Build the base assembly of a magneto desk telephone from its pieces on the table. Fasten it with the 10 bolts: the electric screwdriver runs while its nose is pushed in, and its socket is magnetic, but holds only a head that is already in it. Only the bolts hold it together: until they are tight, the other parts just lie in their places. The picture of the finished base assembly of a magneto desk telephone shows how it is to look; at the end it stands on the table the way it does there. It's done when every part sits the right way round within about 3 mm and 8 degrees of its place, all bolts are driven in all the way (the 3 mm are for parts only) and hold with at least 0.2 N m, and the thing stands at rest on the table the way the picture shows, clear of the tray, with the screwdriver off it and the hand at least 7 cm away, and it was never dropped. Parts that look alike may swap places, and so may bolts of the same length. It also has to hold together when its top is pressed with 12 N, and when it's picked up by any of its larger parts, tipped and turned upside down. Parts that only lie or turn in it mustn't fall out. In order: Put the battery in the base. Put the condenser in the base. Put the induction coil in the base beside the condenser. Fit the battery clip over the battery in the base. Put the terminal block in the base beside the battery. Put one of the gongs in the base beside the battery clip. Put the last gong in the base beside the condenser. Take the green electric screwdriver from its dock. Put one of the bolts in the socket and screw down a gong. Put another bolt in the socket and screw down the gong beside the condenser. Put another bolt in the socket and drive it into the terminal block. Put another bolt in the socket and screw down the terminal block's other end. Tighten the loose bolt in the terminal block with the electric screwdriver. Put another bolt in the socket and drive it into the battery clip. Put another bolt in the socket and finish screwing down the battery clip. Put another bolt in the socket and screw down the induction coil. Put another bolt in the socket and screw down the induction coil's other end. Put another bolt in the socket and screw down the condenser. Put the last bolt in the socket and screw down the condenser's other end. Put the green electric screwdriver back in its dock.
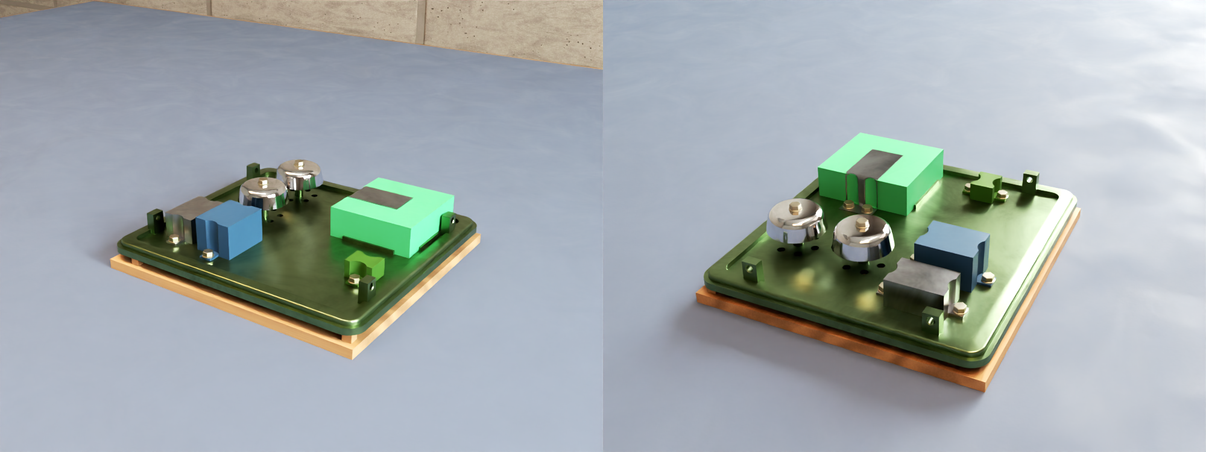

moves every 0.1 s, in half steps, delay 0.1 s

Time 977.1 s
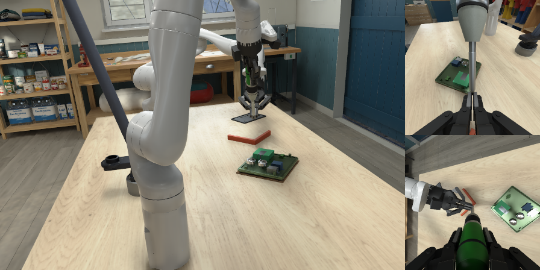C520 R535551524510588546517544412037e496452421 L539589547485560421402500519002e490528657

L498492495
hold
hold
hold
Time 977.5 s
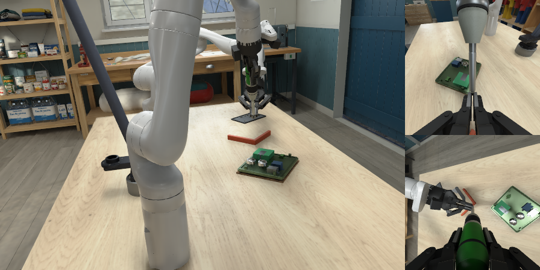C520 R535551524510588546518544412037e496452421 L539589547485560421402500519002e490527657

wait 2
L498498499
L498500499
L500502500
L500500500
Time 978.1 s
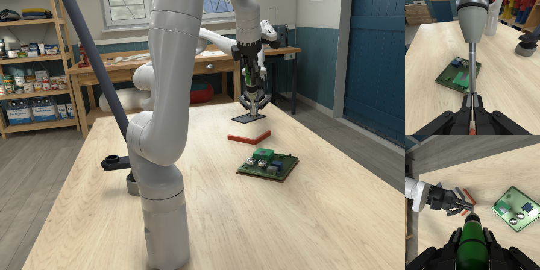C520 R535551525510588546518544412037e496452421 L539589547485560421402500519002e490527657

hold
L498498499
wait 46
L501496498
L499494497
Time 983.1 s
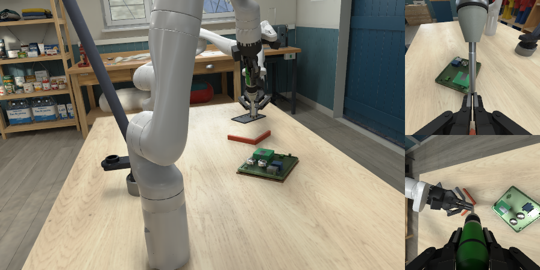C520 R535551525510588547518545412037e496452421 L539590547485560421402500519002e490528657

L499492497
L500492496
L500492496
L498492495
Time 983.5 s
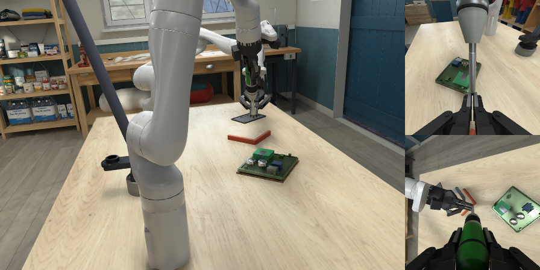C520 R535551525510588547518545412037e496452421 L539589547485560421402500519002e490527657

hold
hold
hold
L501498498
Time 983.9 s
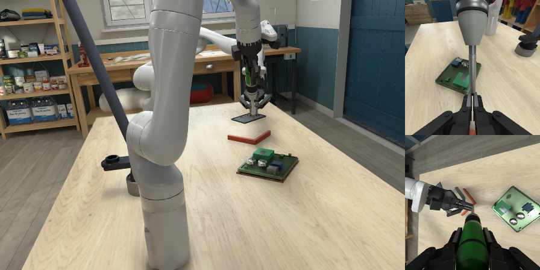C520 R535551525510588547518545412037e496452421 L539588547485560422402500519002e490526656

L501500498
L500502500
L500504500
hold
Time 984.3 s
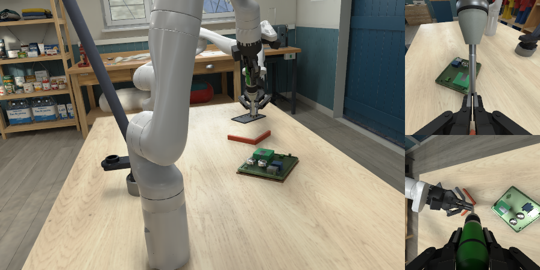C520 R535551525510588546518544412037e496452421 L539589547484560421402500519002e490527656

hold
L499500502
hold
hold
hold
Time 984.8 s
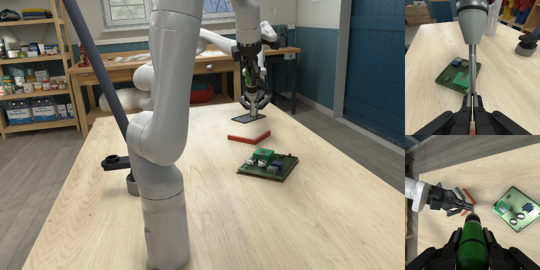C520 R535551525510588547518545412037e496452421 L539589547484559421402500519002e490528657

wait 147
L501500498500500500514
L501500498500500500508
hold
hold
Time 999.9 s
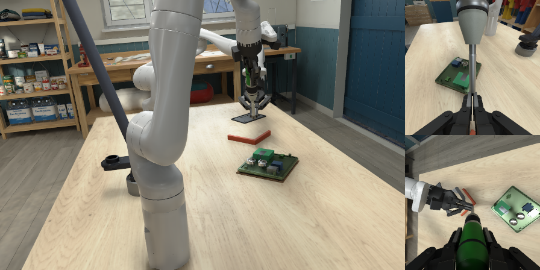C520 R535551525510588546517544412037e496452421 L539589547484559421402500519014e490528657

L499500502
L500500504
R501498498 L502500508
R508498493497500501500 L506498510500496500500
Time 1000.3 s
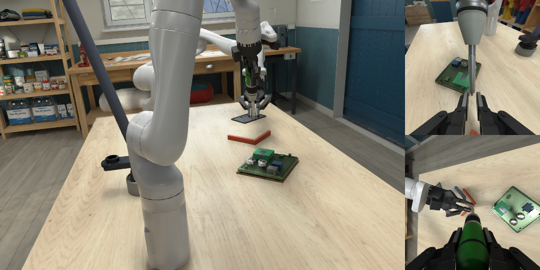C520 R535551525510588546518544412037e496452421 L539589547484560421402500519014e490528657

R521502486490500501500 L509500505499492502500
R538506480483500502500 L513506489497488501500
R546514473479500505500e544520528 L514516466498484499494e501512503
R556520469475500505500 L516522445498480499500
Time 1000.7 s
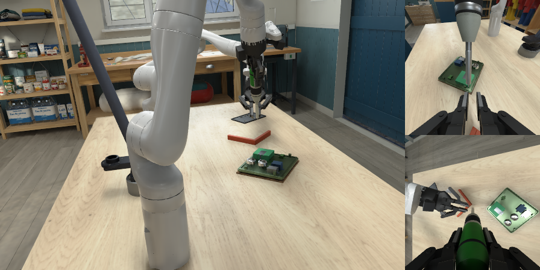C520 R540553521508592538517536408037e501454425 L542590547489559420401500513014e489529658

R557526469472500505500 L516524432496476498500
R555534473472500505500 L513530430496476500500e521506491
R552540476474500506500 L508538434496476500500e524522493
R548544478475500505500 L505544439496478498500e526530494
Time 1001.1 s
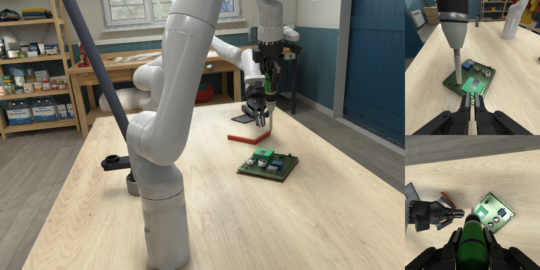C520 R550558516505598521516520403037e509459432 L544595535501557418400500499006e492529656

R542548486476500503500 L504548450496482498500
R527548496480500503500 L505544466496486498500
R516544500487500502500 L501540485498490499500
R509530500493500501500 L498532495
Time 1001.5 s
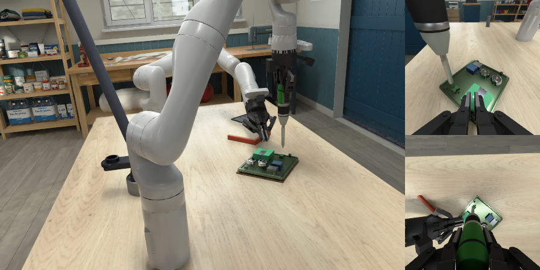C520 R559569512501600503515503401037e520470445 L546606524512555417401500486006e499536654

R504516502 L498526499
R502504501 L500518500
L502510501
R500498500 L500506500
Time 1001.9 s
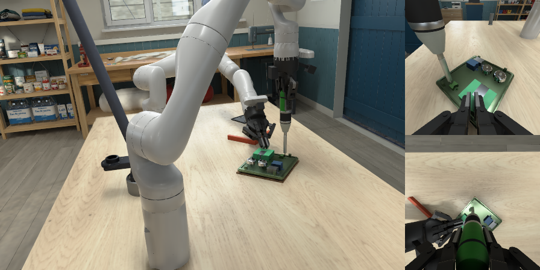C520 R560573513501600501515501401037e521471447 L545611523513555417401500485006e499538654

L499508502
hold
hold
hold
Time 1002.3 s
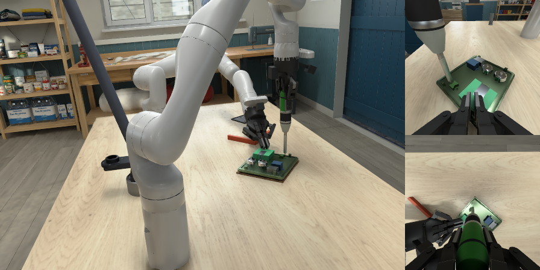C520 R560573513501600501515501401037e521471447 L545611523513554417401500485006e499539654

hold
hold
hold
hold
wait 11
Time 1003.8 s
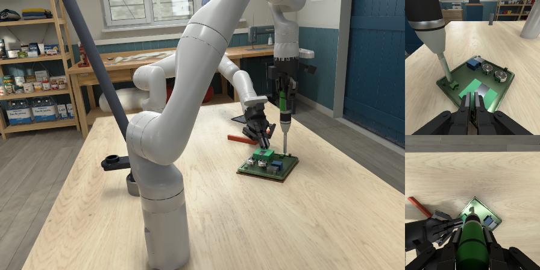C520 R560573513501600501515501401037e521471447 L545611523513554417401500485006e499539654

hold
hold
hold
hold
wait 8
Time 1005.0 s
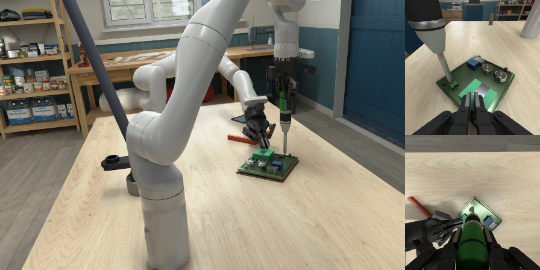C520 R560573513501600501515501401037e521471447 L545611523513554417401500485006e499539654

hold
hold
hold
hold
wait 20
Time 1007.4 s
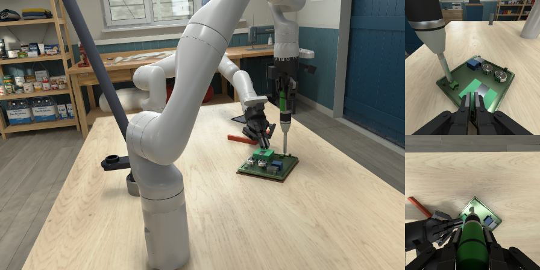C520 R560573513501600501515501401037e521471447 L545611523513554417401500485006e499539654

hold
hold
hold
hold
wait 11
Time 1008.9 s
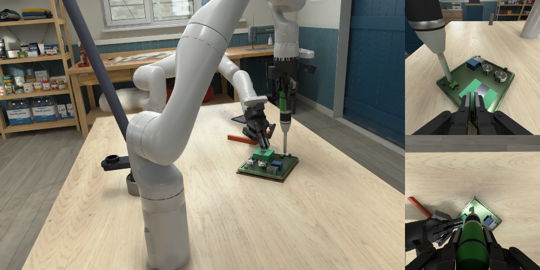C520 R560573513501600501515501401037e521471447 L545611523513554417401500485006e499539654

hold
hold
hold
hold
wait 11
